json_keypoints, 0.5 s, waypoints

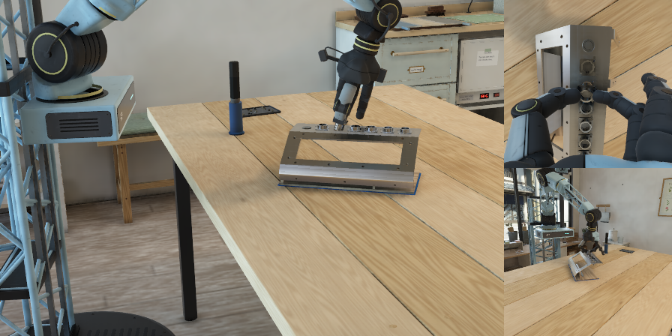R 688 68 131, -29 11 -95, 34 94 0, 18, tips 0 -24 158, 30 100 174, 0 18 160, -30 106 172. Camera 409 -1680 579, 3 95 -31, 100 -4 -3
{"arm": {"points": [723.2, 54.7, 245.5, 681.9, 49.9, 131.3, 695.0, 85.4, 131.4], "thumb": [0.0, -23.6, 158.1], "index": [30.3, 100.3, 173.7], "middle": [0.0, 17.5, 160.0], "ring": [-30.3, 105.6, 171.5]}}

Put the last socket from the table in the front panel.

{"arm": {"points": [693.7, 66.9, 247.3, 679.9, 59.1, 127.8, 687.9, 80.7, 127.7], "thumb": [0.0, -20.7, 156.4], "index": [30.3, 100.8, 173.5], "middle": [0.0, 14.0, 158.4], "ring": [-30.3, 105.5, 171.6]}}
